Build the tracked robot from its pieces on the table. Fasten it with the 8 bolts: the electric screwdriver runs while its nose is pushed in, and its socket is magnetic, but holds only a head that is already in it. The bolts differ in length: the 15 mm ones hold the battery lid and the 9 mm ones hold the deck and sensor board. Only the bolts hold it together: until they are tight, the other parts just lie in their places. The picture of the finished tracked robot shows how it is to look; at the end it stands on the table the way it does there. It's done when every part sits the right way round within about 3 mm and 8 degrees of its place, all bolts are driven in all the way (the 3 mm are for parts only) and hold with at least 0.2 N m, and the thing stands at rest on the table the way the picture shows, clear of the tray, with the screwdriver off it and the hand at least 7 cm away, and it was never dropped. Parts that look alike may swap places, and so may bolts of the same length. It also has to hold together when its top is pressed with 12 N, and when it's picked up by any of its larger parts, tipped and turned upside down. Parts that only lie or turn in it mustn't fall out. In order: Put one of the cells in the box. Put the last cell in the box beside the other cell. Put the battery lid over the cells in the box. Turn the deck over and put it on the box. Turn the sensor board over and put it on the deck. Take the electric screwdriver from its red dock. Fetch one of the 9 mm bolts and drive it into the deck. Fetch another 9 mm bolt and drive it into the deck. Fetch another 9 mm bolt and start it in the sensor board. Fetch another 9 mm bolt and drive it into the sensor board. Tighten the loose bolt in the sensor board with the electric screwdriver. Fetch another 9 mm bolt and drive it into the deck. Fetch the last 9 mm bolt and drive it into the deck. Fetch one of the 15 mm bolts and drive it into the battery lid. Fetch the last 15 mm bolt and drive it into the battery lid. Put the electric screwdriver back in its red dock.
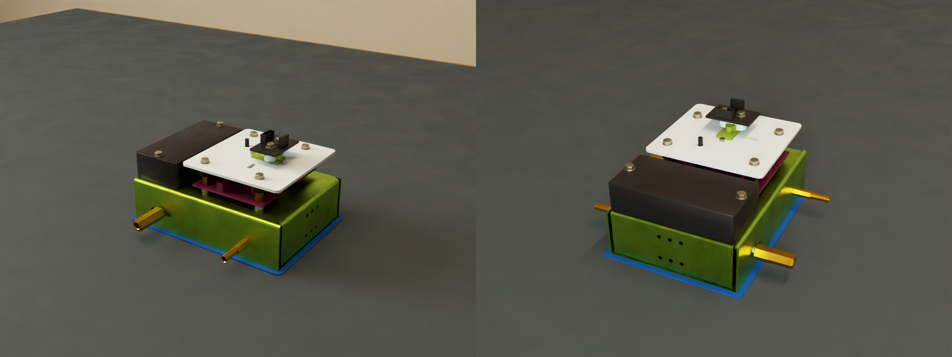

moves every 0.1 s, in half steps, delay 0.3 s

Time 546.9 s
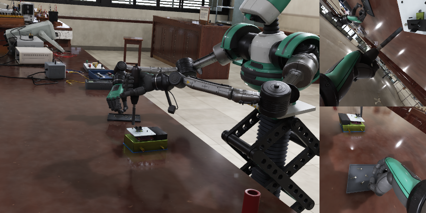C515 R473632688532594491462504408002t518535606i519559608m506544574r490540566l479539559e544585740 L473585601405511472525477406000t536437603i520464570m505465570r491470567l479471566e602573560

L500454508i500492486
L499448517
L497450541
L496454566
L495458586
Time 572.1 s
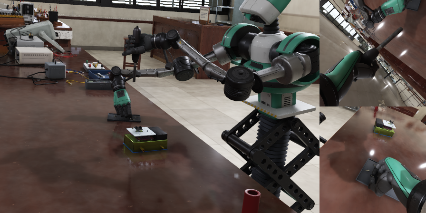C515 R482637690533594507512504401001t517535606i518559608m506543574r490540566l479539560e539583730 L469554651405510472525478406000t535437603i520464570m506465570r491470567l479472566e577568587

R502500496t500501500m500500497r500500497l501500497
Rt500501500i500499500m500500497r500500497
R501502501t499499502i499503502m500500499r499500500l501500500 Li502493486
Ri499501502m500500505r500500505l500500504
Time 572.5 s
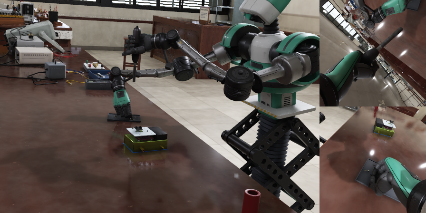C515 R482638689533594507512504401000t518538605i519555606m506543571r490540562l479539556e539583730 L469554651405510472525478406000t535437603i520464570m506465570r491470567l479472566e577568587

Rt500503501i500497502
R501504501500502500500t500504501
R501504501i500496501 Lm499490486r498490483
Rt500499500i500500501
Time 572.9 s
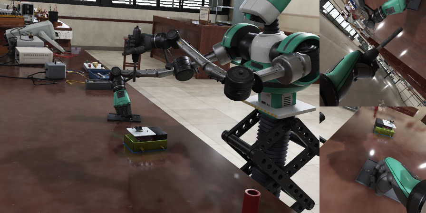C515 R482638690533594507512504401000t517538606i519555607m506543572r490540564l479539558e539583730 L469554651405510472525478406000t536437603i520464570m506465570r491470567l479472566e577568587

R500504503t500501499i500498499m500500499r500500499l500500499 Li501492486
R500502503t501502498i501497498m500500497r500500497l500500497
Rt500503498
Rm500500497r500500497
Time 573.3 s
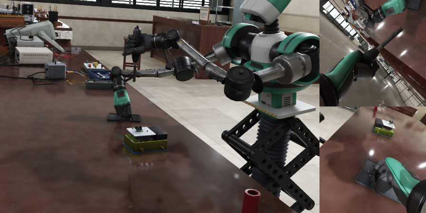C515 R482637689533594507511503401000t518539606i519553608m506543574r490540566l479539559e539583730 L469554651405510472525478406000t536437603i520464570m505465570r491470567l479472566e577568587

Rm500500497r500500497l500500498 Lr499490483
Rt500503499m500500497l500501498
Rm500500497r499501497l500501498e505512485
Rt500502499i500498499
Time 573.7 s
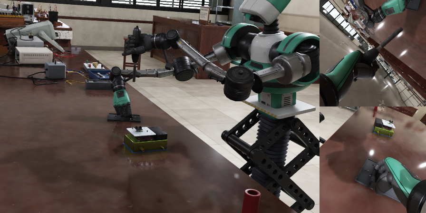C515 R482638690533594507511503401000t518540606i520553608m506543571r491540563l479539557e539583730 L469554651405510472525478406000t536437603i520464570m505465570r491470567l479472566e577568587

R501494499m500501499
R500488500r500501500
R500484500 Lm500490485
R500482500 Li501492486
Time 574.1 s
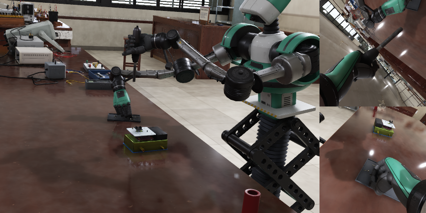C515 R482637690533594507511504401000t518540606i519553608m507544567r490541560l478540554e540584728 L469554651405510472525478406000t536437603i520464570m505465570r491470567l479472566e577568587

R503482500
R503482500
hold
R500496500
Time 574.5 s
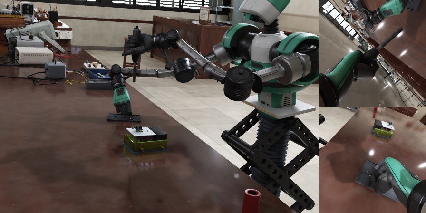C515 R482634690533594507511504401000t518540606i519553608m507544567r490542560l478540554e540584729 L469554651405510472525478406000t536437603i520464570m505465570r491470567l479472566e577568587

hold
hold
hold
hold
hold
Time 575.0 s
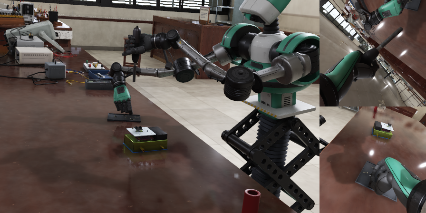C515 R482633690533594507511504401000t518540606i519553608m507544567r490542560l478540554e540584729 L469554651405510472525478406000t536437603i520464570m505465570r491470567l479472566e577568587

hold
hold
hold
Li500492486
hold
hold
hold
hold
hold
Li501492486
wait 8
Li502493486
hold
hold
hold
hold
hold
hold
Li501492486
hold
R500492500
R501476499
R501462499500502500500
R503456497503510503500 Lr499490483
R503458494506518503500
R503468494508524503500
R502478493510528505500
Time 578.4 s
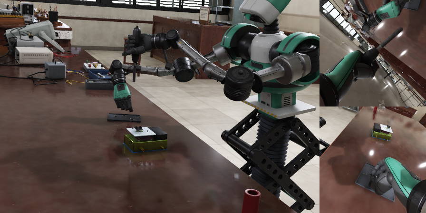C515 R482629689533594507510504401000t518540606i519553608m507544567r490542560l478540554e540584730 L469554651405510472525478406000t536437603i520464570m505465570r491470567l479472566e577568587

R503480492508530506500
R503480492508530506500
R502480490507530505500
R500482492507530505500
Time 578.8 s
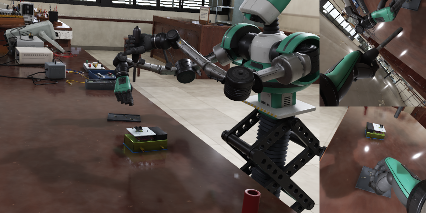C515 R482622688531595507494510401000t518540606i519553608m507544567r490542560l478540554e543586735 L469554651405510472525478406000t536437603i520464570m505465570r491470567l479472566e577568587

R500482492505532506500 Li500492486
R503482492505532506500
R503484492504530507500
R503484492501530507500
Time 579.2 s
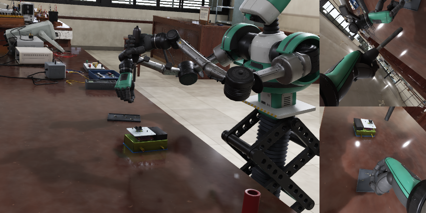C515 R482618686529596506471515405000t518540606i519553608m507544567r490542560l478540554e546589739 L469554651405510472525478406000t536437603i520464570m505465570r491470567l479472566e577568587

R503484492500530508500
R503484492500530508500
R505486493497530508500 Li501492486
R506486492497530508500
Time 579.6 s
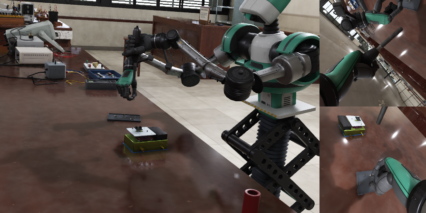C515 R482615684525597502450515415000t518540606i519553608m507544567r490542560l478540554e549592742 L469554651405510472525478406000t535437603i519464570m505465570r491470567l479472566e577568587

R505486490495530510500 Lm500490485
R503486489493530510500
R503486489493528510500
R503486492490528510500
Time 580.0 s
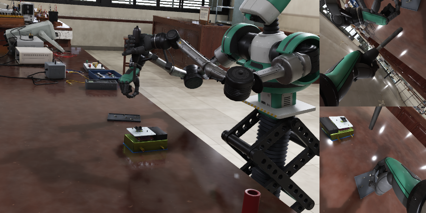C515 R483612682519598496431510428000t518540606i519553608m507544567r490542560l478540554e553595745 L469554651405510472525478406000t535437603i520464570m505465570r491470567l479472566e577568587

R503486492487526509500
R505488490485526511500
R506488492483524511500
R506490492481522509500
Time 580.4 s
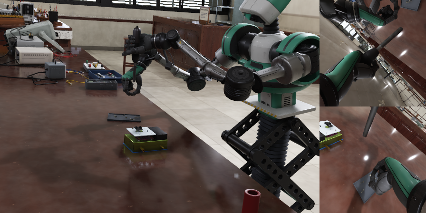C515 R483609680510599487417501445000t518540606i519553608m507544567r490542560l478540554e558598746 L469554651405510472525478406000t535437603i520464570m506465570r491470567l479472566e577568587

R503490492480522511500 Li502493486
R505490490478520512500
R505490490477518510500
R505490490474516508500
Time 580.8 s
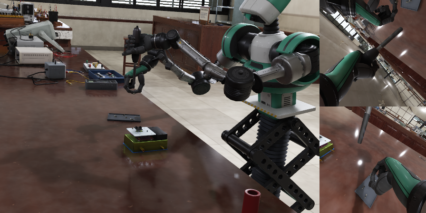C515 R483606677498596472408487463000t518540606i519553608m507544567r490542560l478540554e566604747 L469554651405510472525478406000t535437603i520464570m506465570r491470567l479472566e577568587

R503490492473516506500
R502490490471512507500
R503490489470510506500
R503490492469508504500 Li501492486
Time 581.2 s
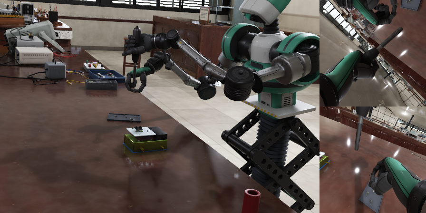C515 R483604675488590459405477477000t518540606i519553608m507544567r490542560l478540554e572608745 L469554651405510472525478406000t536437603i520464570m506465570r491470567l479472566e577568587

R503492492469506504500
R502492493470504503500
R500492492469500502500i500497498
R500492492467498500500
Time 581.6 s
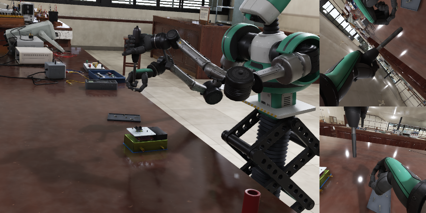C515 R483602672481579441405470491000t518540606i519553608m507544567r490542560l478540554e580613742 L469554651405510472525478406000t536437603i520464570m506465570r491470567l479472566e577568587

R502494490468498497500t500501500
R500494492469496496500
R500496492469494496500
R500498492469492496500
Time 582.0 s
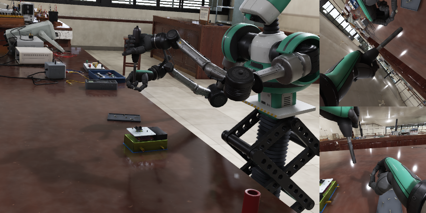C515 R483600669479561423405467500000t518540606i519552608m507544567r490542560l478540554e586615739 L469554651405510472525478406000t536437603i520464570m506465570r491470567l479472566e577568587

R500498492469492493500t500502499
R500496492471490492500
R500498492472488490500 Li500492486
R499500493472488490500i500498499
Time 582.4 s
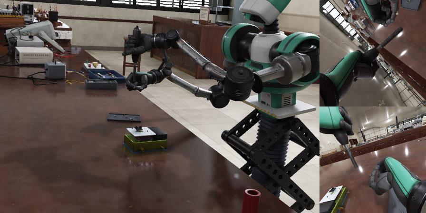C515 R483598667485542411404471502000t518539607i519552607m507544567r490542560l478540554e587616739 L469554651405510472525478406000t536437603i520464570m506465570r491470567l479472566e577568587

R499500493474488489500
R499500490474486489500
R499500490475484488500
R499502490476484486500
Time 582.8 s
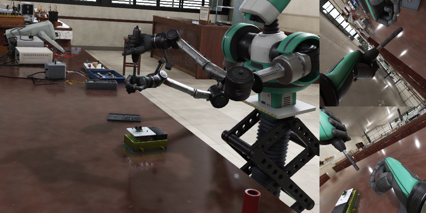C515 R483597665494526404403477500000t518539607i519552607m507544567r490542560l478540554e587616738 L469554651405510472525478406000t536437603i519464570m506465570r491470567l479472566e577568587

R497502491476484486500
R499504490476484486500 Li501492486
R500504492478484485500
R502506490479482484500t501503499
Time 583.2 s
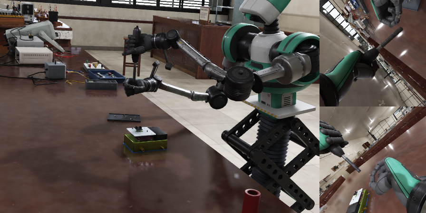C515 R483597663506507400401486493000t518539607i519552607m507544567r490542560l478540554e584616734 L469554651405510472525478406000t535437603i519464570m506465570r491470567l479472566e577568587

R500504489478482485500
R501502483479484486500
R504492475485488490500e483496488
R507484472492492494500e486496505
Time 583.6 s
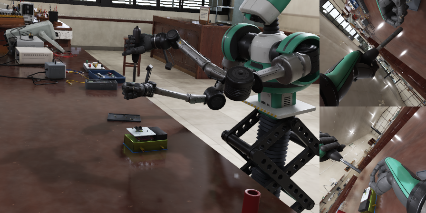C515 R484597661520487403402496481000t518539607i519552607m507544567r490542560l478540554e580616728 L469554651405510472525478406000t535437603i520464570m506465570r491470567l479472566e577568587

R508480473497496497500
R508484479e495498507
R505488487 Li502493486
hold
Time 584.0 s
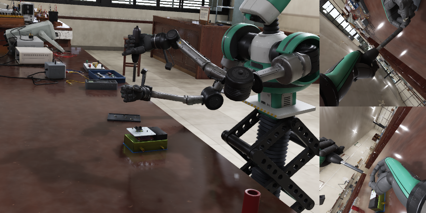C515 R484596656526476406404499473000t518540607i519552608m507544567r490542560l478540554e577615727 L469554651405510472525478406000t535437603i520464570m506465570r491470567l479472566e577568587

Lr498490484
hold
hold
hold
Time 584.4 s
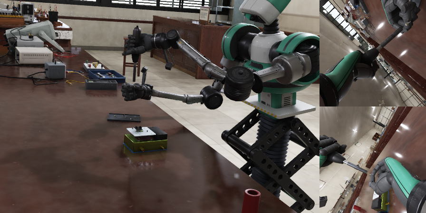C515 R485593654526476407404500473000t518540607i519552608m507544567r490542560l478540554e577615728 L469554651405510472525478406000t536437603i520464570m506465570r491470567l479472566e577568587

Rt500502498
Li501492486
Lm499490486
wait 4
Lr499490483
